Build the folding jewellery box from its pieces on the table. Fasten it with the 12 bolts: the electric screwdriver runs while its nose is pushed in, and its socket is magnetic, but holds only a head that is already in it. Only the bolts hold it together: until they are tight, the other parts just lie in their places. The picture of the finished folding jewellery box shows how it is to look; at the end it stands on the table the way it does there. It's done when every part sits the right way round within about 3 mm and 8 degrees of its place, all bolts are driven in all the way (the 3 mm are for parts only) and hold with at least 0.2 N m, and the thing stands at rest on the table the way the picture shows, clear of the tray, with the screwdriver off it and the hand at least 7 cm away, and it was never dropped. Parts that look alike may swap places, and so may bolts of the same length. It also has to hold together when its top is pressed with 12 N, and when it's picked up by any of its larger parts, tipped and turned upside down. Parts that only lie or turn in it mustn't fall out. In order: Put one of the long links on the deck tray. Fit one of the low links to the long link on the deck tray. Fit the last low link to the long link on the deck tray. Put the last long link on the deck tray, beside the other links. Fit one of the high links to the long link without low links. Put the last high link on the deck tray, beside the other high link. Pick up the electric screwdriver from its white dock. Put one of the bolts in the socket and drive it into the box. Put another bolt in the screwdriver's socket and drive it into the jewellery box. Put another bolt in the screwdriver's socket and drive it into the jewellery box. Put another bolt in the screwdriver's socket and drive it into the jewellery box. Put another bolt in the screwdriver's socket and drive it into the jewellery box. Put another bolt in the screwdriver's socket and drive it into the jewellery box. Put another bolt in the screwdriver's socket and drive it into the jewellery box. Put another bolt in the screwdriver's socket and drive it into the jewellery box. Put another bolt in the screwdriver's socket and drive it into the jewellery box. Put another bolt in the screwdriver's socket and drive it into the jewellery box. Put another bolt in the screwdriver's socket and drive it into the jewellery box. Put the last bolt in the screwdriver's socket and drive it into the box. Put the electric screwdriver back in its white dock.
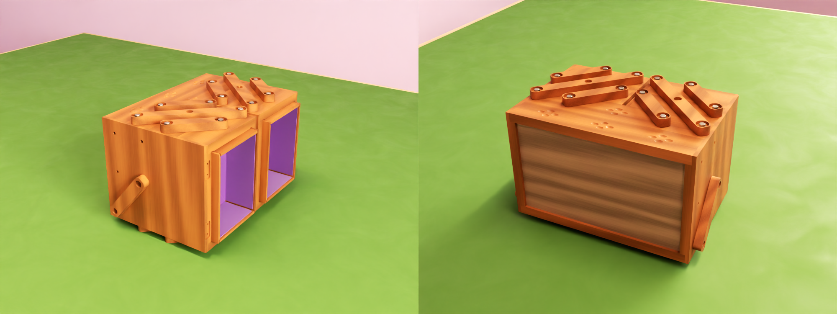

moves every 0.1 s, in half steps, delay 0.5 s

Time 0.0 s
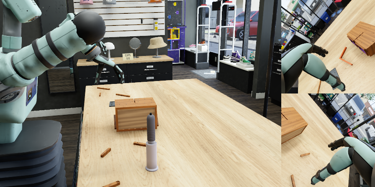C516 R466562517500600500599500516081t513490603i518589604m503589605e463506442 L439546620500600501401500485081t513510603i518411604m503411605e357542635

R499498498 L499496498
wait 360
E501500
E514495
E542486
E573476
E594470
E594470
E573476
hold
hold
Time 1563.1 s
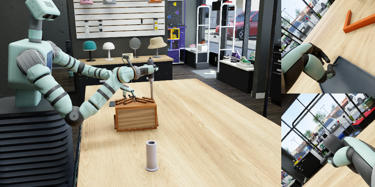C516 R516560596539496592592502461000t511548597i518524596m505536564e422605538 L481631674513599492404514525000t515470591i516451592m505463562e392583725

hold
R500504498
hold
R498504498
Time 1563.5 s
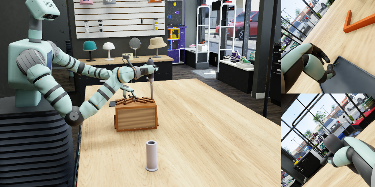C516 R516560596539496592592502461000t511548597i518524596m505536564e422605538 L481631674513599492404514525000t515470591i516451592m505463562e392583725

hold
R499504496
hold
R500504498
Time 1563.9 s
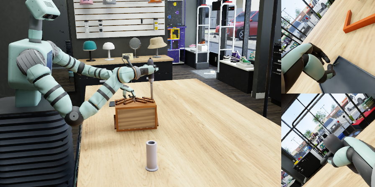C516 R516560596539496592592502461000t511548597i518524596m505536564e422605538 L481631674513599492404515525000t515470591i516451592m505463562e392583725

hold
R500504498
Ri502493494
R500504498
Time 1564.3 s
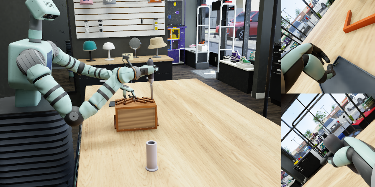C516 R516560596539496592592502461000t511548597i518524596m505536564e422605538 L481631674513599492404515525000t515470591i516451592m505463562e392583725

Ri501494495
R500504498i501495497
hold
Ri501494496
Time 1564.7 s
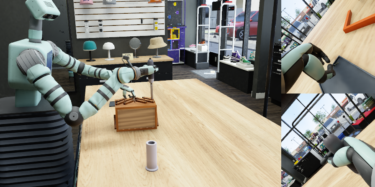C516 R516561596539496592592502461000t511548597i518524596m505536564e422605538 L481631674513599492404515525000t515470591i516451592m505463562e392583725

hold
R499506496
hold
R500504498
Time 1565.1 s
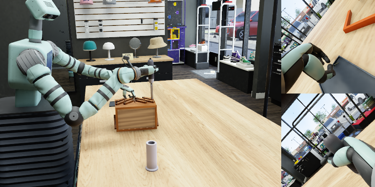C516 R516561596539496592592502461000t511548597i518524595m505535564e422605538 L481631674513599492404515525000t515470591i516451592m505463562e392583725

hold
hold
hold
hold
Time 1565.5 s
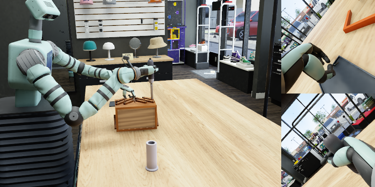C516 R516561596539496592592502461000t511548597i518524596m505535564e422605538 L481631674513599492404515525000t515470591i516451592m505463562e392583725

hold
hold
Re482522571
hold
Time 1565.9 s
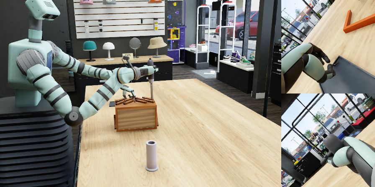C516 R516561596539496592592502461000t511548597i518524596m505535564e422605538 L481631674513599492404515525000t515470591i516451592m505463562e392583725

hold
Ri502493494
R499504496
hold
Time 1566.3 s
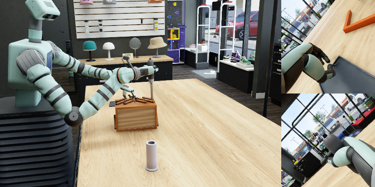C516 R516561596540496592592502460000t511548597i518524596m505535564e421607544 L481631673513599492404515525000t515470591i516451592m505463562e392583725

Ri501495497
hold
hold
Ri501493495
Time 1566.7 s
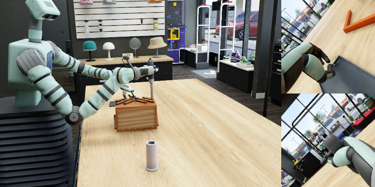C516 R516561596540496592592502461000t511548597i518524595m505535564e420607547 L481631674513599492404515525000t515470591i516451592m505463562e392583725

hold
hold
hold
Rt506510495
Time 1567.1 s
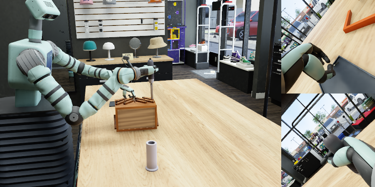C516 R516561596540496592592502460000t511548597i518524596m505535564e420607547 L481631674513599492404515525000t515470591i516451592m505463562e392583725

hold
hold
hold
hold
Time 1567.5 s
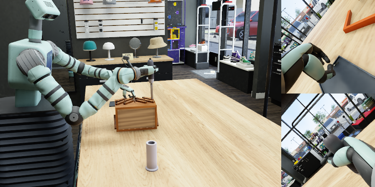C516 R516561596540496592592502460000t511548597i517524596m505535564e420607547 L481631674513599492404515525000t515470591i516451592m505463562e392583725

hold
hold
hold
L500498498500494502500
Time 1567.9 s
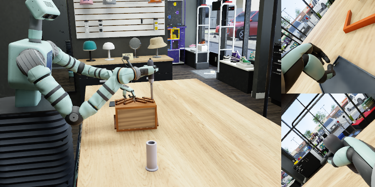C516 R516561596540496592592502460000t511548597i517524596m505535564e420607547 L481631674513599492404515525000t515470591i516451592m505463562e392583725

L499498496501484504500
L499496494503474504500
L501494494503468504500t500499500i500501500
L501494496503466504500
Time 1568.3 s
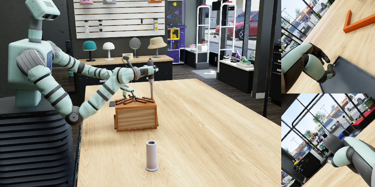C516 R516561596540496592592502460000t511548597i517524596m505535564e420607547 L481631674513599492404515525000t515470591i516451592m505463562e392583725

L501494496503464504500
L501494496503464504500
L501496496503464504500t499496500i500504500
L501496496501464506500t500495500i501505500
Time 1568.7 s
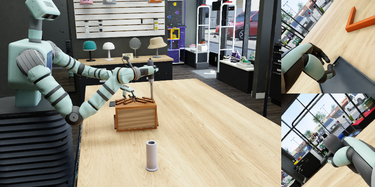C516 R516561596540496592592502460000t511548597i517524596m505535564e420607547 L481631673511599495401512511000t515470591i516451592m505463562e393587722

L499496496501464506500i501505500
L499496496501464504500t500499499i500502499
L500496498501464504500t500498498i500503498m500500499
L500496498501466506500m500500498e521512463
